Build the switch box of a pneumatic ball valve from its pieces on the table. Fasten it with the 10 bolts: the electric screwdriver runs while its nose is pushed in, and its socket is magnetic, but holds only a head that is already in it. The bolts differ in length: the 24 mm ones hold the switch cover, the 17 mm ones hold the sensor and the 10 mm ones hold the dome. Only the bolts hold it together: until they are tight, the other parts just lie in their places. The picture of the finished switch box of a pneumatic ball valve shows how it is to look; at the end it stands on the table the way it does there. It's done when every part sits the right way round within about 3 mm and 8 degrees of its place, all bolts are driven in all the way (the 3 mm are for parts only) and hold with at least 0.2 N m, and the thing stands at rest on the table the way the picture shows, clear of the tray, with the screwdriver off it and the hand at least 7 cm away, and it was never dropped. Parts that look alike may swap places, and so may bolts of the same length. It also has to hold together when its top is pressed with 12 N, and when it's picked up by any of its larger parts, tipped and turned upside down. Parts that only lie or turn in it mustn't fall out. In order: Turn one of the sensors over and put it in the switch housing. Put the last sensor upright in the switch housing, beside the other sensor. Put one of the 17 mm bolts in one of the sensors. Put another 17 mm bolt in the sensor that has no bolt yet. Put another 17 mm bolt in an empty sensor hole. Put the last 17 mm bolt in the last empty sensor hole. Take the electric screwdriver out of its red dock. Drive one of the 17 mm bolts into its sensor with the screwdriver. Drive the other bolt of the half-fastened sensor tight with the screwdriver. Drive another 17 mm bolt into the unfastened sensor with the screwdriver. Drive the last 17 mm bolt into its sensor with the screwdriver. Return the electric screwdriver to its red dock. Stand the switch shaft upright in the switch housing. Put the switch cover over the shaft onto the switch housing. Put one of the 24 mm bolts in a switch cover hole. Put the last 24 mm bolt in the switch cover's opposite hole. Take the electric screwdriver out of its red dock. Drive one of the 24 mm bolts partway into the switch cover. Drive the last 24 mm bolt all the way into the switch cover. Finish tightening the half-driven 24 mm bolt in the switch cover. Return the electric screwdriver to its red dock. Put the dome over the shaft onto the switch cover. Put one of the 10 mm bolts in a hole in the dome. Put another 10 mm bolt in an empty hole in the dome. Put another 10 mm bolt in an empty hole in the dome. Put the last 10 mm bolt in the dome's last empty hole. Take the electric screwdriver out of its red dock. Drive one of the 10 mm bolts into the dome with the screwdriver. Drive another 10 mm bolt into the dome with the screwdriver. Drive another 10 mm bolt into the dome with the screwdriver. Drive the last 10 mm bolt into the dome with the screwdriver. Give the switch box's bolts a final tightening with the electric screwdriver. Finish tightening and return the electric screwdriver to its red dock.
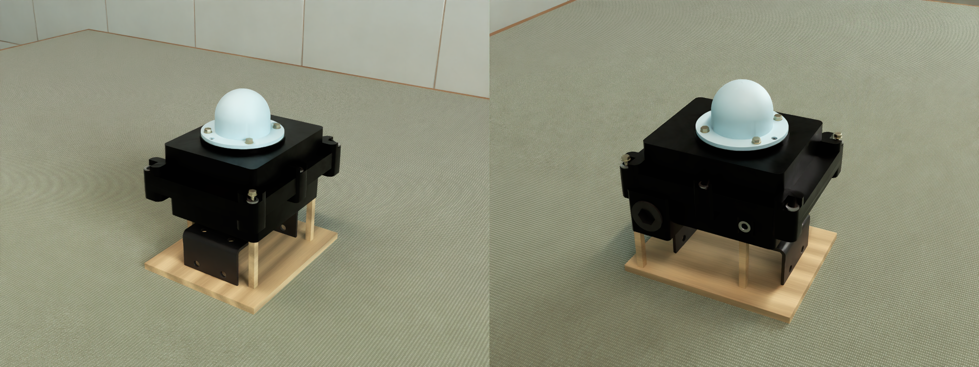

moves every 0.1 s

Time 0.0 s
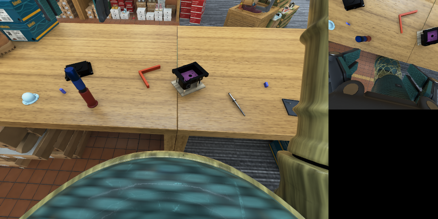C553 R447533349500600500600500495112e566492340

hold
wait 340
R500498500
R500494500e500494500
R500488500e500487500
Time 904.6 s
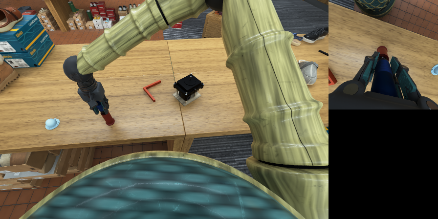C553 R423628352495600503401495490032e533516354

R501464499499500499500
R501456499498500497500e508484493
R500455500498500497500
R499461500498500497500
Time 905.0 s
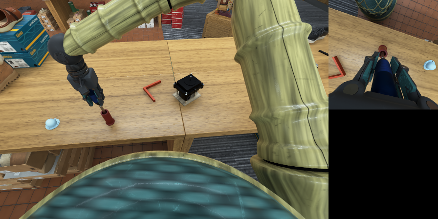C553 R424611352498600501400498490032e536510352

R499471500498500498500
R499483500
R499492501e501501501
R500497501500500499500
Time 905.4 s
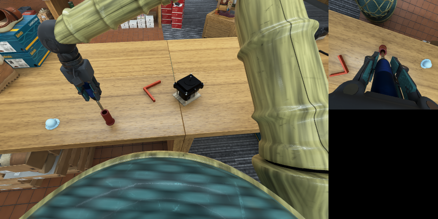C553 R423604352500600500400500490032e537507350

R500499500
hold
hold
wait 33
R503498501
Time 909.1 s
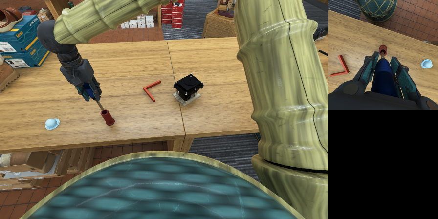C553 R423604352500600500400500490032e537507350

R512496506500501500500
R522493513500503500500
R533491520500505500500
R540491525500505500500e540497501
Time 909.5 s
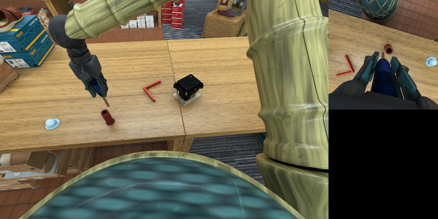C553 R432602357500600500400500495032e545505350

R544492527500506500500
R546494528500506500500
R546495527500506500500e542500498
R546496526500506499500
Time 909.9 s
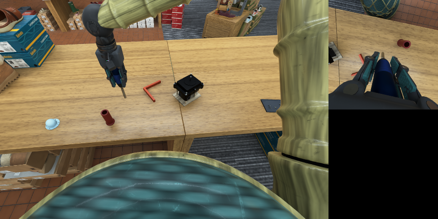C553 R451600369499600500400499503032e565505350

R546497527500506499500e540502495
R547496526500506499500
R547496526500506500500
R546494527500506500500e538504493
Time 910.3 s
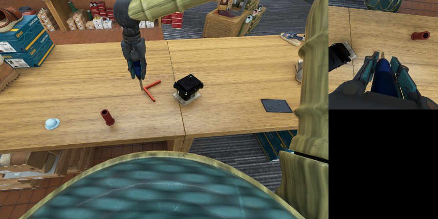C553 R472599381499600500401500512032e582506347

R545495527500506499500
R545496527500506499500
R546495526500506500500e532505490
R547495526500506500500
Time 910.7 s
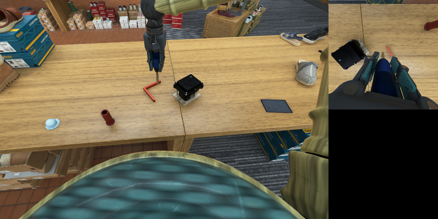C553 R489598391500600499402500520032e597508343

R548495528500506499500e530506490
R546494528500506499500
R545495526501506499500
R546496525501506500500e525506490
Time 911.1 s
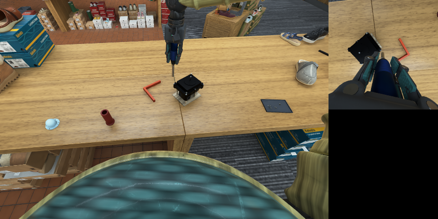C553 R510595403500600499404500529032e609510339

R547499525500506500500
R546503526500506499500e521511494
R542507525500506499500
R535510521500505499500
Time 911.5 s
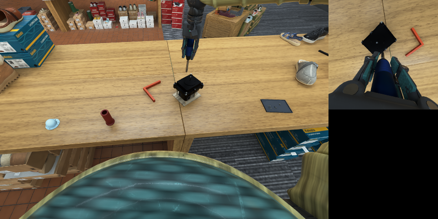C553 R530596414500600499407500538032e619515336

R522511513501503500500
R509511506
R502507501
R499501500500500499500
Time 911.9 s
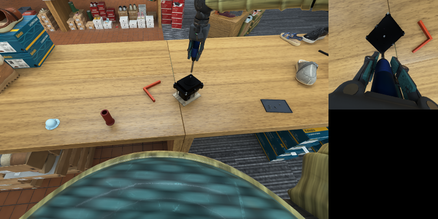C553 R538602420499600499409500541032e621518336

hold
hold
hold
hold
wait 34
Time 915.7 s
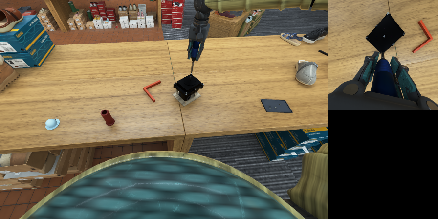C553 R538602420500600499409500541032e621517336

R501500501501500501500
R502501503
R503502503501500501500
R502503503501500501500
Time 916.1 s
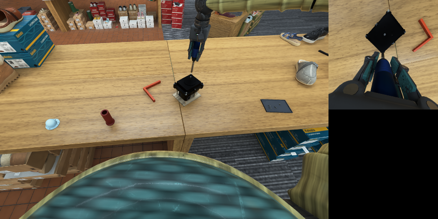C553 R539603421499600501409498541032e621518336

R500503502
R500503501
R500502500501500500500
R500501500
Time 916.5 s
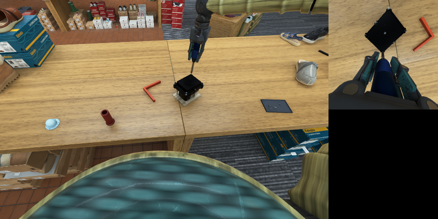C553 R540605421498600502409498541032e622519336

hold
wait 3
R499499499
R499500499
R499501498
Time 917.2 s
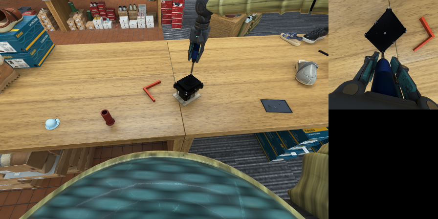C553 R539605421498600502409498541032e622519336

R499502499
R500502500
R500502500
hold
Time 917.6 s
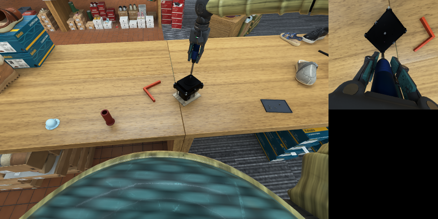C553 R539606421498600502409498541032e622519337

hold
hold
R500502501
hold
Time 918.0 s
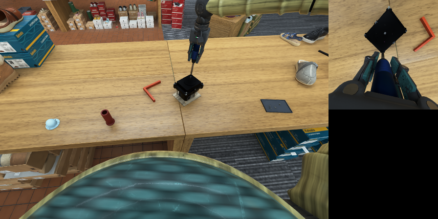C553 R539606421498600502409498541032e622519337

R500502502
R500502502
R500502502
R500502502
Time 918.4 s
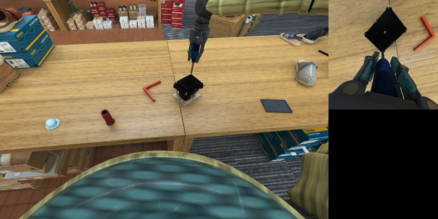C553 R539606422498600501409498541032e622520337

hold
hold
R500502499
hold
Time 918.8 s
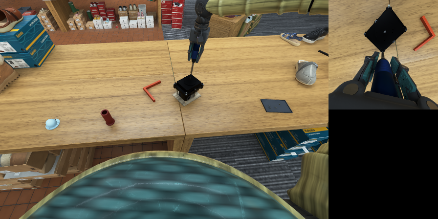C553 R539606422498600502409498541032e621520337

hold
hold
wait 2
R500503499
R500504499
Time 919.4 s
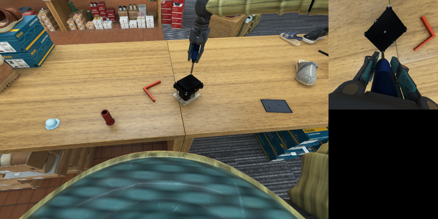C553 R540606422498600502409498541032e622520337

R500505499
R500505499
R500505500
R499506500
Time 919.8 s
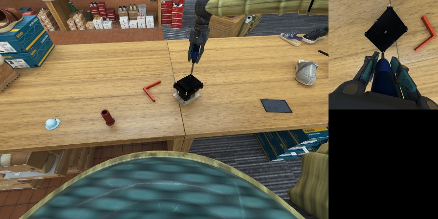C553 R540607422499600502409498541032e621520337

hold
hold
R500506500
hold
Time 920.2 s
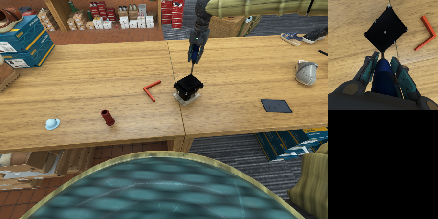C553 R539607422498600502409498541032e621520337

R500505500
R499506500
hold
hold
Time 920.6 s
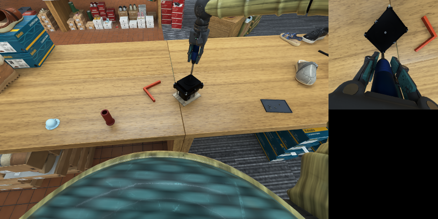C553 R539608422499600501409499541032e621520338

R500506500
hold
R500507500
hold
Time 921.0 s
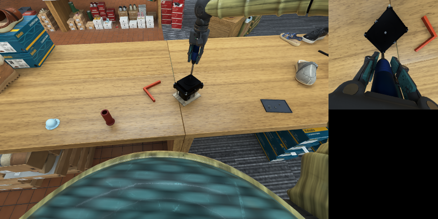C553 R540608422499600502409498541032e621520338

hold
hold
hold
hold
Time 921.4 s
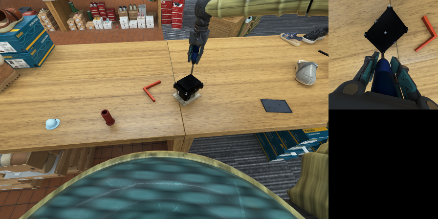C553 R540608422499600501409498541032e621520338

R500507501
hold
hold
hold
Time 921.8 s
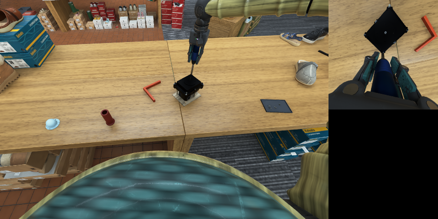C553 R540608422499600501409498541032e621520338

hold
hold
hold
R499505500
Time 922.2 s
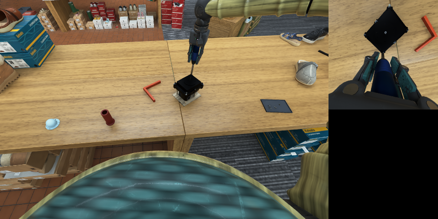C553 R540608422499600501409498541032e621520338

R499501500
R499496501
R500493501
R500490500
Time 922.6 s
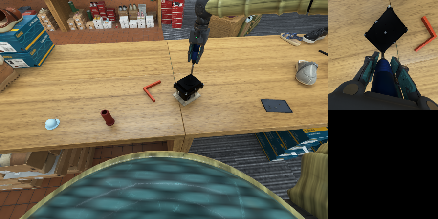C553 R540607422499600501409499541032e621519337

R500485500
R500483499
R499487497
R497491494
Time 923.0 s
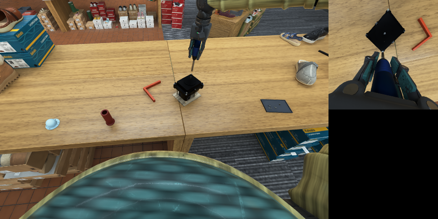C553 R539601421498600502409498541032e622517335

hold
R499497498
hold
hold
hold
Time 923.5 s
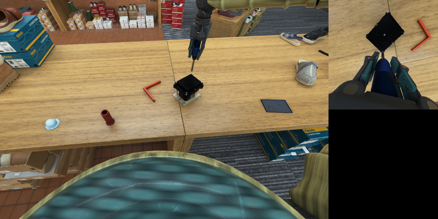C553 R539600420498600502409498541032e622516335

hold
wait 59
R499498499
R498491497e502499498
R497479494
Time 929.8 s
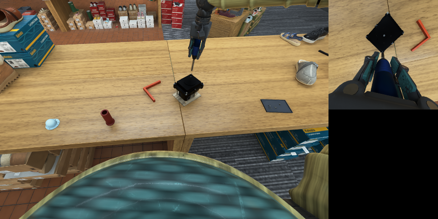C553 R539598419498600502409498541032e622516334

R494467486
R491460477
R489463466e507481482
R488472456
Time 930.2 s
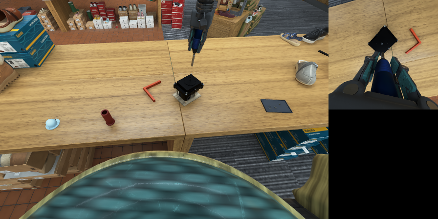C553 R535583408498600502409497541032e624508328

R488484450
R486492448e510489482
R485507452
R487523460
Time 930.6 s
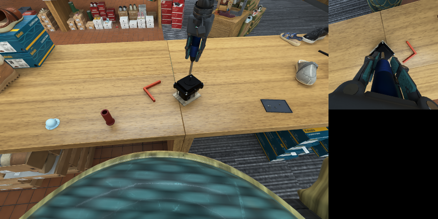C553 R529583388498600503409497541032e628503321

R492536471499500500500e504507503
R496542480
R498537489
R498525495
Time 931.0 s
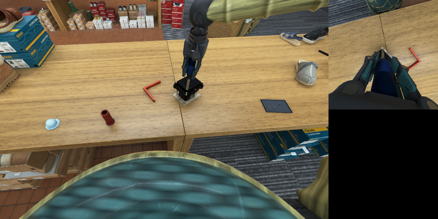C553 R528599380499600502409498541032e629506322

R498511498
R499503499
hold
R500499500
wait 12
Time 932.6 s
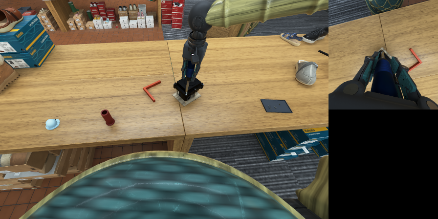C553 R527601380498600502409498541032e629507323

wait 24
R500500501
R501502502
R502503503e502505502
R502503503
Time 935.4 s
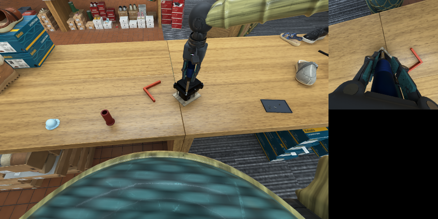C553 R528602381498600502409498541032e629508324

R502503503
R501504502
R500503501
R499503500
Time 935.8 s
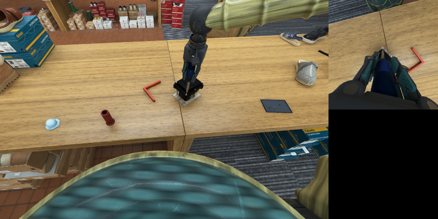C553 R529605382498600502409498541032e629509325

hold
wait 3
R500499500
hold
R499501500
